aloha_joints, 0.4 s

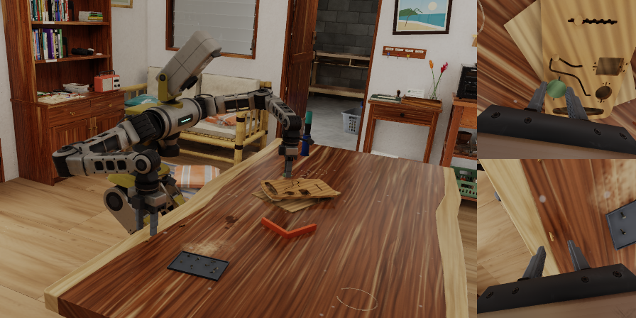R joints 125 109 -115 111 -97 102 -76, 272 -512 53, -1 -1 -100, 98 -18 -1, 44. L joints 104 28 -107 81 -76 82 74, 512 139 72, 0 0 -100, 40 -91 0, 37. Torso joints 266. Base. Camera 933 -1491 669, -35 88 -31, 92 38 6
[1.811, 0.490, -1.874, 1.416, -1.328, 1.430, 1.293, 0.33, 2.181, 1.899, -2.012, 1.934, -1.695, 1.772, -1.320, 0.40, 0.266, 0.000, 0.000, 0.000]

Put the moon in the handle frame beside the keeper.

[1.754, 0.182, -1.847, 1.080, -1.302, 1.448, 1.430, 0.00, 2.181, 1.899, -2.012, 1.934, -1.694, 1.773, -1.320, 0.40, 0.266, 0.000, 0.000, 0.000]
